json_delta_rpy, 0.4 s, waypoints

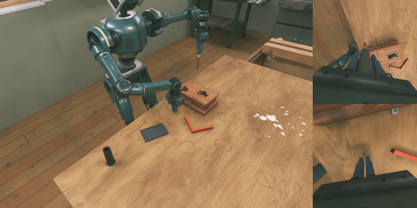R 447 -15 31, 0 0 -100, 100 1 0, 8. L 370 331 307, 0 0 -100, 87 -49 0, 35. Base. Camera 1065 -764 905, -55 53 -65, 72 70 -5

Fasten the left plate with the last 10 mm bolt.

{"right": {"position": {"x": -0.6, "y": 0.3, "z": -18.7}, "rotation": {"roll": 0.0, "pitch": -0.1, "yaw": 0.1}, "grip": 0.08}, "left": {"position": {"x": -0.3, "y": -0.4, "z": 1.1}, "rotation": {"roll": 0.3, "pitch": -0.1, "yaw": 0.1}, "grip": 0.00}, "base": {"forward": 0.0, "left": 0.1, "turn_left": 0.0}}
